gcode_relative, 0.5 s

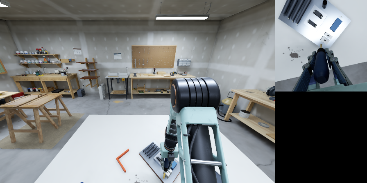R 394 -53 165, 0 0 -100, 0 -100 0, 29. Base. Camera 13 135 850, 93 0 -37, 0 -100 0

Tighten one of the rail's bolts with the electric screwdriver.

G91 G1 X0.6 Y-1.5 Z-3.4 A0.0 B0.0 C0.0 S15.2
